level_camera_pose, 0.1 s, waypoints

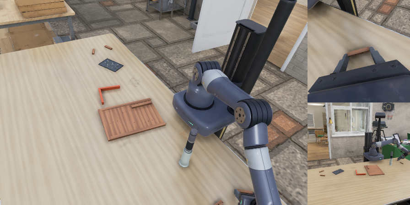R 454 861 408, 9 71 70, 99 0 -13, 66. Base. Camera 1641, 6 68 73, 100 -8 0
R613715352509571570599500487066 B500500500

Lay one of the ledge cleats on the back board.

R612711352509570570599500487057
